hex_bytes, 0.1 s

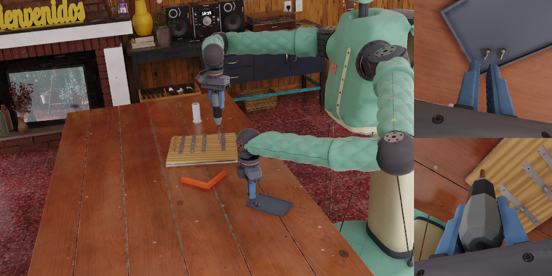R -9 634 1827, 0 100 0, -83 0 56, 34. L 90 854 1465, 0 100 3, 24 2 -97, 10. Camera 1659, -3 39 92, 100 8 0

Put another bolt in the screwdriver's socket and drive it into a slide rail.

7A6901854800800801FFF7FF7FF800800800801E91
